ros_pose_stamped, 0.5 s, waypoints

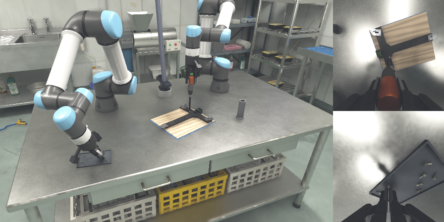R 587 -515 31, -21 35 -91, -86 -51 0, 2. L 308 52 213, 1 0 -100, 0 -100 0, 35. Camera 1451 -522 700, -82 31 -48, 35 94 0
right_pose: {position: {x: 0.5875, y: -0.5150, z: 0.0310}, orientation: {x: -0.849, y: 0.486, z: 0.181, w: 0.104}}
right_gripper: {position: 0.0016}
left_pose: {position: {x: 0.3079, y: 0.0525, z: 0.2133}, orientation: {x: 1.000, y: 0.001, z: 0.006, w: 0.001}}
left_gripper: {position: 0.0351}

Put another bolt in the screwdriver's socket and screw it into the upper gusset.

right_pose: {position: {x: 0.5867, y: -0.5131, z: 0.0488}, orientation: {x: -0.843, y: 0.494, z: 0.184, w: 0.103}}
right_gripper: {position: 0.0000}
left_pose: {position: {x: 0.3078, y: 0.0525, z: 0.2093}, orientation: {x: 1.000, y: 0.001, z: 0.006, w: 0.001}}
left_gripper: {position: 0.0003}
